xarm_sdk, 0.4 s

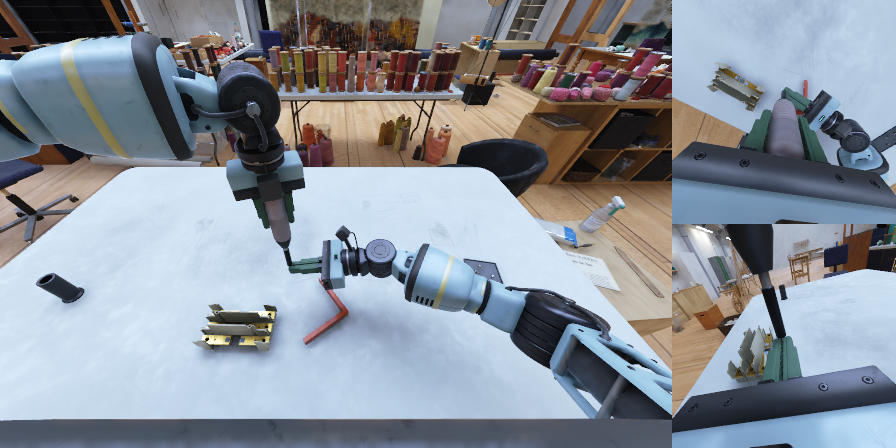R 485 101 137, 0 98 -17, 100 0 1, 2. L 486 111 302, 0 0 -100, 32 -95 0, 36. Base. Head 0 45. Camera 174 0 599, 71 0 -71, 0 -100 0
right.set_servo_cartesian([485.1, 100.7, 136.5, 177.7, -80.0, 92.4])
right.set_gripper_position(12)
left.set_servo_cartesian([485.7, 110.7, 302.0, -180.0, -0.1, 18.7])
left.set_gripper_position(279)
base.move(0.0, 0.0, 0.0)
head.move(0.0, 45.1)

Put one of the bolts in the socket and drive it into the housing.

right.set_servo_cartesian([484.9, 100.5, 136.7, 177.5, -80.1, 92.5])
right.set_gripper_position(112)
left.set_servo_cartesian([485.5, 111.0, 303.3, -179.7, -0.1, 18.7])
left.set_gripper_position(2)
head.move(-0.1, 45.1)
